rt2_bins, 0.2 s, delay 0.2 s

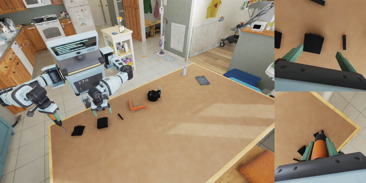R 495 -301 1001, 0 0 -100, -71 -71 0, 36. L 501 -16 867, -3 2 -100, 33 94 0, 104. Base. Camera 1271 -64 1617, -70 33 -63, 50 86 -11

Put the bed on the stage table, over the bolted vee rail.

0 128 128 128 128 128 128 195 128 128 128 128 128 128 15 128 120 128
